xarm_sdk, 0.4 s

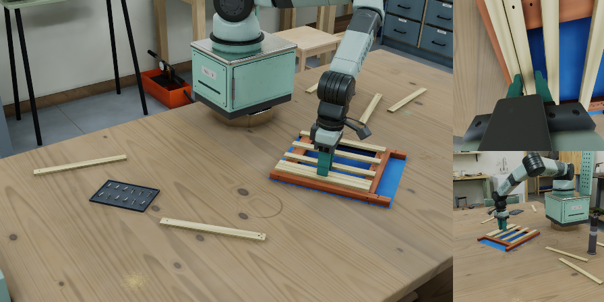R 438 -67 41, -2 -3 -100, -50 87 -1, 26. Camera 1258 -960 778, -71 50 -50, 58 82 0
arm.set_servo_cartesian([437.5, -66.9, 41.0, -179.3, -1.7, -150.1])
arm.set_gripper_position(239)

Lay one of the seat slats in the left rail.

arm.set_servo_cartesian([446.6, -60.9, 45.9, -179.5, -1.5, -150.1])
arm.set_gripper_position(67)
